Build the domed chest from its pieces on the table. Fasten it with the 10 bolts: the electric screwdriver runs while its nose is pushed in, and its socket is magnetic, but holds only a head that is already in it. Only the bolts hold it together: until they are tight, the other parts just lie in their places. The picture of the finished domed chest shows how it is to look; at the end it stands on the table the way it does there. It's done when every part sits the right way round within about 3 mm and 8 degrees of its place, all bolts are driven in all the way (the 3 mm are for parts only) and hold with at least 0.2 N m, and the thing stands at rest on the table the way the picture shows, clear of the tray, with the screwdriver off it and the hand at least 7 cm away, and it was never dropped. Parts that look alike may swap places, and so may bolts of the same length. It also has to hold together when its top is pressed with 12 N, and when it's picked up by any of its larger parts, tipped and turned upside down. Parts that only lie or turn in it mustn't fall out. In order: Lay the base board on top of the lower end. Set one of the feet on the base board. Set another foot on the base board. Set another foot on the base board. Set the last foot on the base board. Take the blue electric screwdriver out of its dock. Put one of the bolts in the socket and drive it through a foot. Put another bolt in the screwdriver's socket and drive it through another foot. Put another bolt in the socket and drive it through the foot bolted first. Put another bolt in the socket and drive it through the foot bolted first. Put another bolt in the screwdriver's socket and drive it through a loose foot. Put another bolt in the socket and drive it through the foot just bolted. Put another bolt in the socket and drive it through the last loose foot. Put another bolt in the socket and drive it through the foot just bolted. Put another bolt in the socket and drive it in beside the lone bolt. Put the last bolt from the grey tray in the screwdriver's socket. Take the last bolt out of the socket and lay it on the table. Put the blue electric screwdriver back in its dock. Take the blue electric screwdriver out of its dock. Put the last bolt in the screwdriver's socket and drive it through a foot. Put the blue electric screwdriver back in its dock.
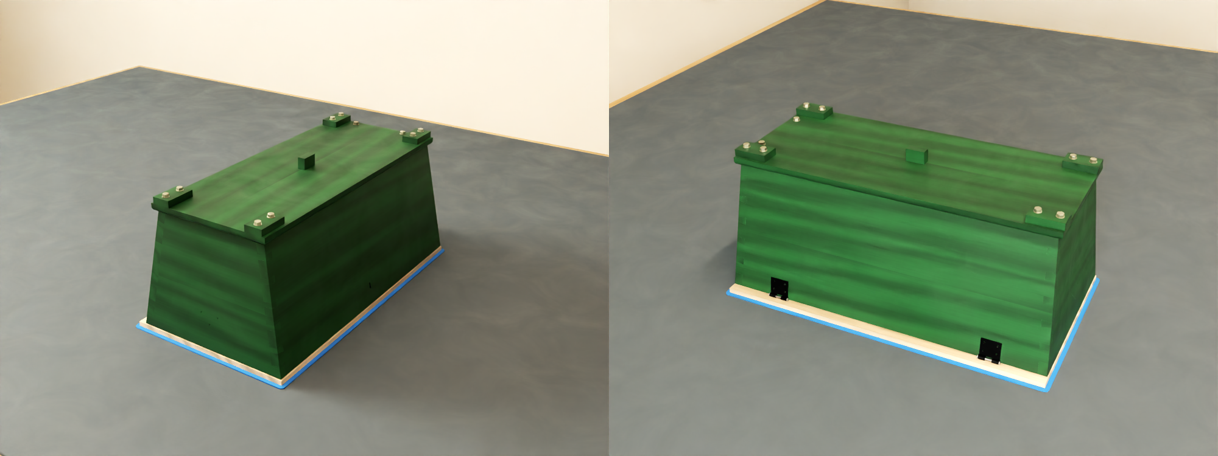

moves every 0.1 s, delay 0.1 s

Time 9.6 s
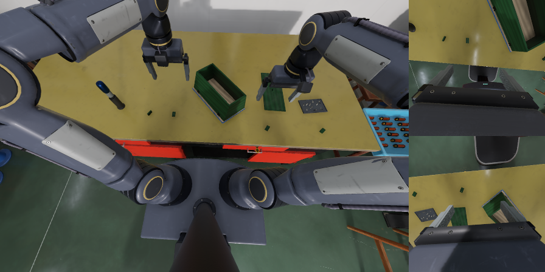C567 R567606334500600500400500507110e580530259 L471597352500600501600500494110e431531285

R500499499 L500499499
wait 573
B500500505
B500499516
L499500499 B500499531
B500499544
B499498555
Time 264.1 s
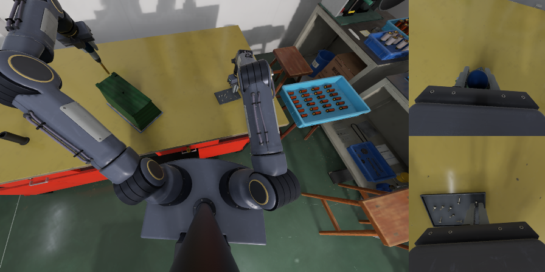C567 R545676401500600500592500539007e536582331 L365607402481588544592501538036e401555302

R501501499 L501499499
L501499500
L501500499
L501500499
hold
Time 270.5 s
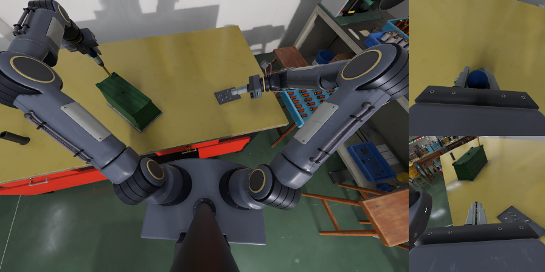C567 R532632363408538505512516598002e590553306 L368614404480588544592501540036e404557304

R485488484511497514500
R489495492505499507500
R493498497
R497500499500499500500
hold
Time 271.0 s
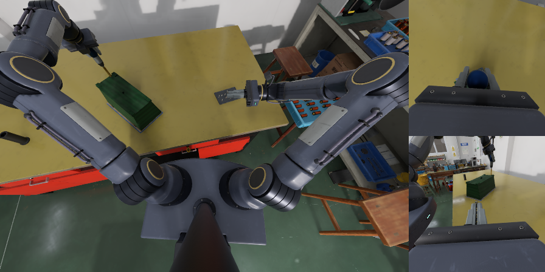C567 R525626355401515504504500600002e595556305 L368614404480587544592501539036e404557304

hold
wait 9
L501505499
L501498499
L503488498
L509476496500501499500
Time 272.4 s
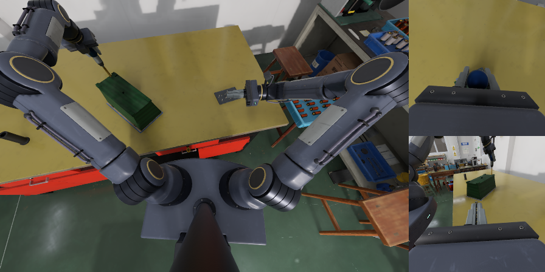C567 R525626355401515503503500600002e595556305 L368613404480588544592501539036e404557304

L520465493500502499500
L530468489500502500500
L539477487500503500500
L545484485500504500500
L549490483499504500500
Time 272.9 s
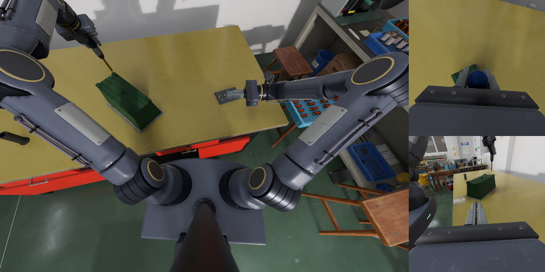C567 R525626355401515503503500600002e595556305 L380600400482588545593501536036e409548298

L551493483499504500500
L550493485500504499500
L549493486500504499500
L550493485499504500500
L549494485499504500500
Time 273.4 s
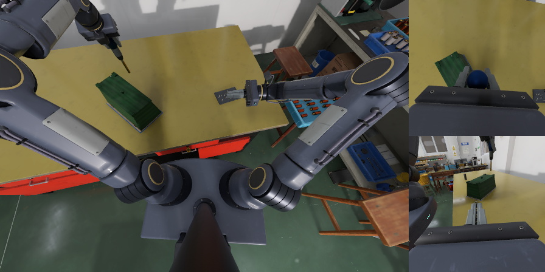C567 R525626355401515503503500600002e595556305 L407596392486588546596500529036e416539288

L549495485500504500500
L548494485500504499500
L547493485500504499500
L547493484500504500500
L548493483500504500500
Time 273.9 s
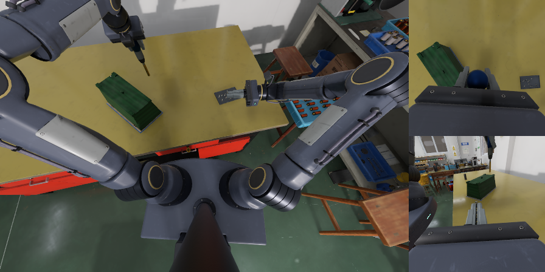C567 R525626355401515503503500600002e595556305 L434593385490588546598500522036e421535283

L549493482500504500500
L549493482500504500500
L549494483500504500500
L549494483500504500500
L548495483500504500500
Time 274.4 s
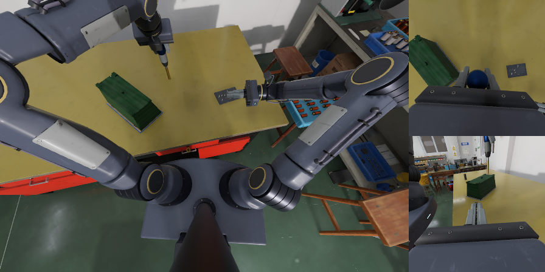C567 R525626355401515503503500600002e595556305 L462590377493588547599500514036e426533282

L549495483500505499500
L550495484500504499500e512502516
L550494485500504500500
L550493486500504500500
L551493485501504500500
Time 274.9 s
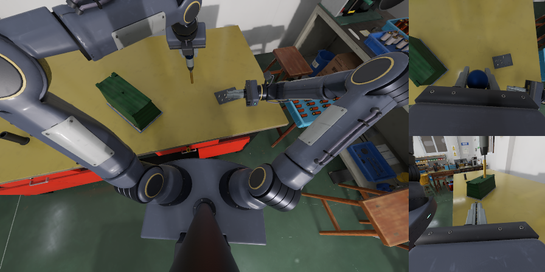C567 R525626355401515503503500600002e595556305 L488588369497588547600500507036e432533289

L548493484501504500500
L547494483500504499500
L543495484500504499500
L538498486501504500500
L529502489
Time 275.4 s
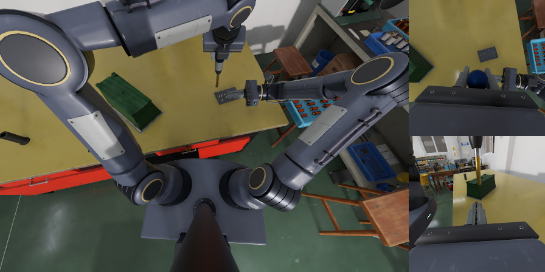C567 R525626355401515503503500600002e594556305 L515585361501588548600500499036e446534296

L519504493500502500500
L509504496
L503502498
L500500498
hold
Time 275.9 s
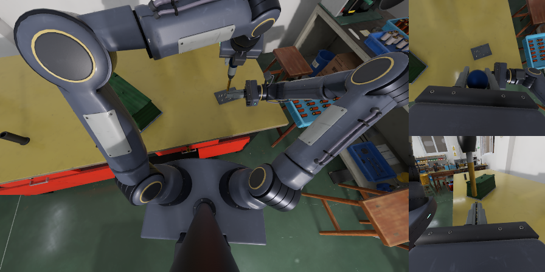C567 R525626355401515503503500600002e594556305 L525587358502588548600500496036e452535299

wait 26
L499499499
L499500499
L500501499
L500502500
L499503500
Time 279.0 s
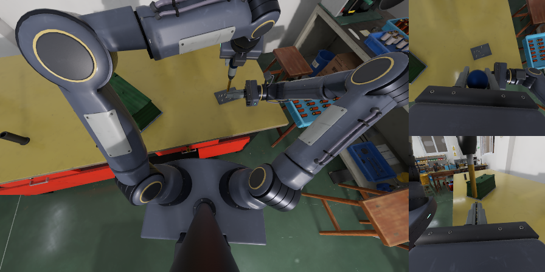C567 R525626355401515503503500600002e594556305 L526588358502588548600500496036e453535299

L499504500
L499504499
L499503499
L499501499
L499500499
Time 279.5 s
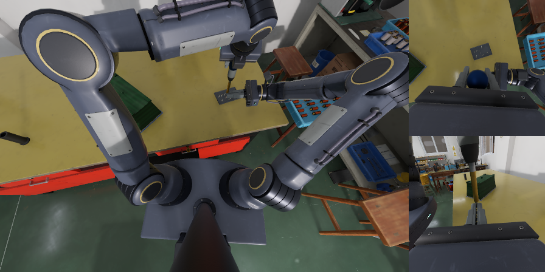C567 R525626355401515503503500600002e594556305 L526591359502588548600500496036e453536299

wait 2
R499498499 L499500498
hold
L500500499
hold
L499501500
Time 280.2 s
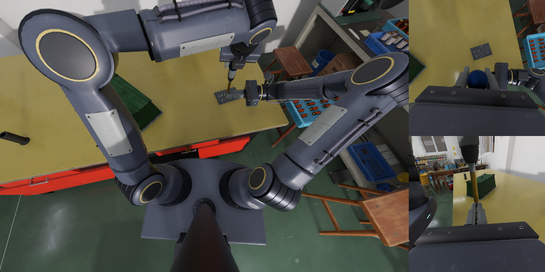C567 R525626355401516503503500600002e594556305 L526591359502588548600500496036e453536299

L498501499500500499500
hold
L499502498
L499503498
L499504498
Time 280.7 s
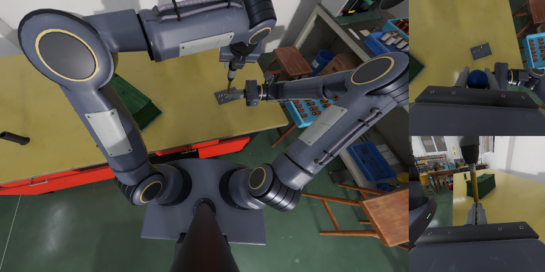C567 R525626355401516503503500600002e594556305 L526591359502588548600500496036e453536299

L499505499
L499506499
L499506499
hold
hold
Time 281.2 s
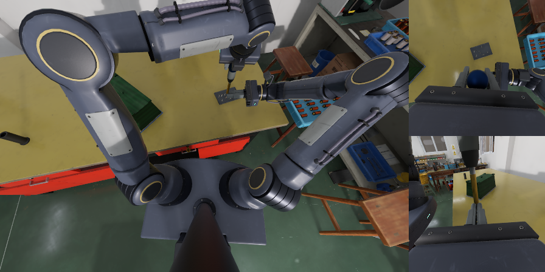C567 R525626355401516504504500600001e594556305 L526593359502588548600500496036e453536300

L500500499
L500499499
L500499499
L499498499
hold
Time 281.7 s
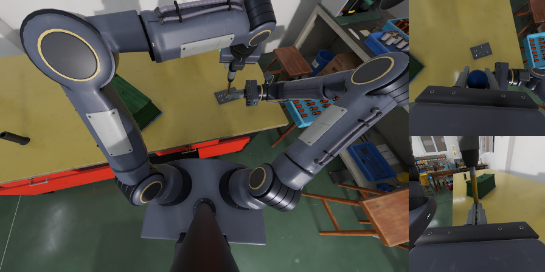C567 R525626355401516503504500600002e594556305 L526592359502588548600500496036e453536300

hold
hold
hold
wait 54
R499499499500500501514
R499499499500500501508
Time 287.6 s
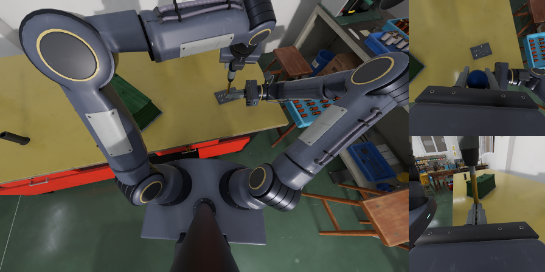C567 R525626355401515503503500600002e594556305 L526592359502588548600500496036e453536299

hold
hold
hold
hold
R502499499
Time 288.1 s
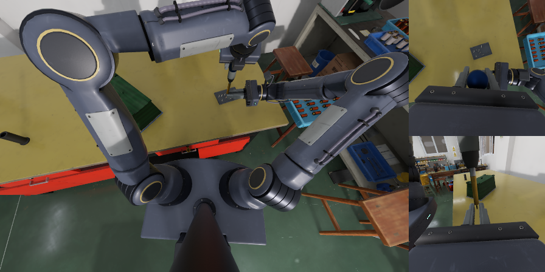C567 R525626355401515503503500600010e594556305 L526592359502588548600500496036e453536300

R508499499501500499500 L498497499
R516501501504499496497 L494496500
R523505506509498490503 L485494501
R521512511516495483504 L475494503500499501500e482498496
R510522518523491475500 L462496506500498500500
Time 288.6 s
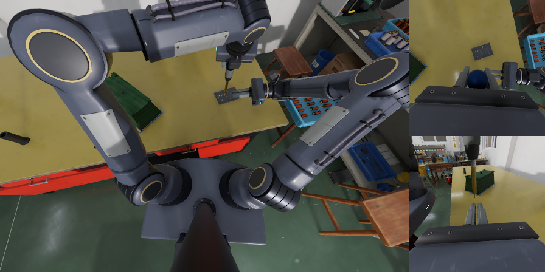C567 R533628357403524503501490600004e595555303 L522591359502588548600500496036e451535298

R500530524526487469500 L452498509
R494532526527483467500 L446501511500499500500
R492532526525480467500 L447503510500498500500
R491532528523477467500 L448503509
R491531528520475468500e454503524 L450502508500498500500
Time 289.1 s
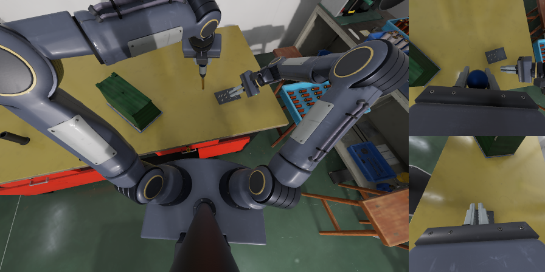C567 R533644371431572500455457579007e584553309 L496592365501588548600500499036e435533290

R491531527517471467500 L449502509
R492531525513470468500 L449502510500498500500
R493532525509470469500 L448501510
R494534523506473472500 L448500510500498501500
R496533516503480480500 L450500509
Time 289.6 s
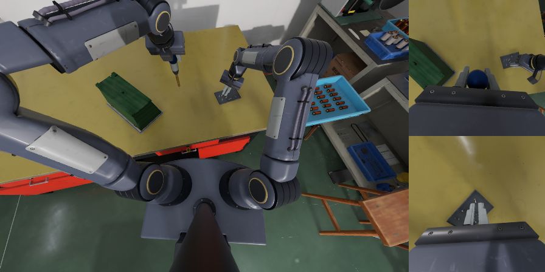C567 R528662386483599499405484528007e557558322 L467594370499588548600500502036e425532278

R499530509502487487500 L452500508500499500500
R501522503501494493500 L450501508500498500500
R500511500 L449501510
R501504499 L447501511500498500500
R501501499 L449502510500498500500
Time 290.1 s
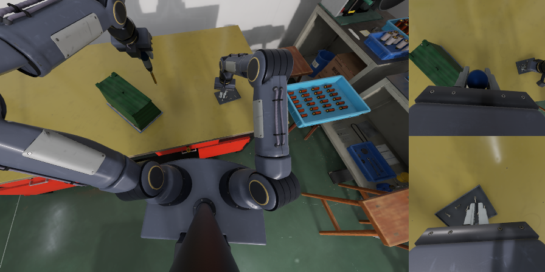C567 R527673390500600500401500512007e544568328 L439595376498588548600500505036e422532273

L449503510500498501500
L450502510501498501500
L451501509
L451501509500498500500
L451501508
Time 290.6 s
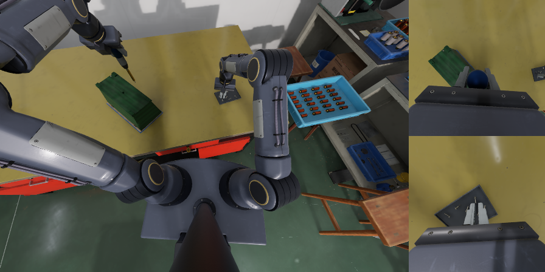C567 R528674390500600500401500512007e544569329 L411597381496588548600501508036e419534275

L450501508500498500500e485510515
L450500508
L449501509501498501500
L450502512501498501500
L453503512
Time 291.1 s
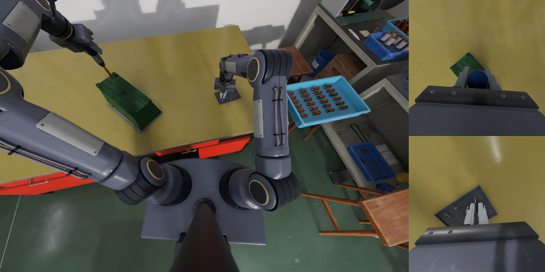C567 R528674390500600500401500512007e544569329 L383599386494588547599501511036e412540283

L452504510500498500500
L456507508
L466511506501499501500
L478512504501499501500
L491509501
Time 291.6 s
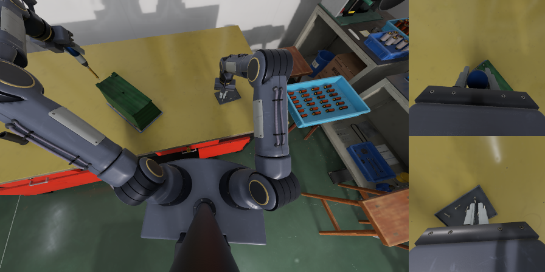C567 R524673387500600500401500513007e541568326 L357604390493588547599501513036e399551293

L498506499
L501502499
hold
hold
hold
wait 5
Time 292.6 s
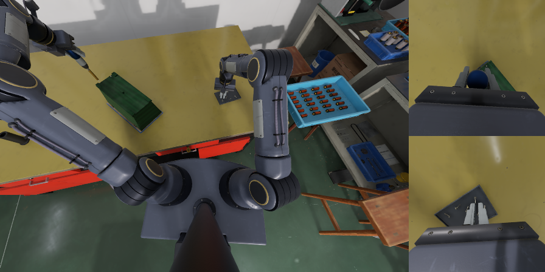C567 R524673387500600500401500513007e541568326 L355606390493588547599501513036e397553294

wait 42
R501500498 L502498498
R501500497
R502501496 L502499498
R502502496 L503500497
R502504496500501500500 L504500497
R501504497 L504500498
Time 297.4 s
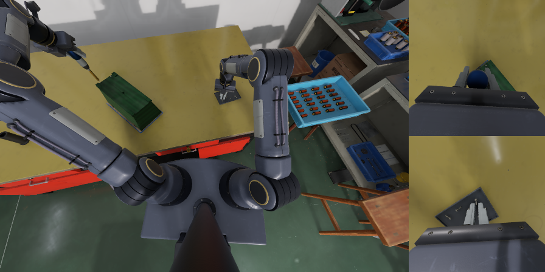C567 R525674386500600500401500513007e541568326 L356607390493588547599501513036e397552294

R501505498 L503501499
R501505499 L502501500
R501503499 L501500500
R501501499 L501500500
hold
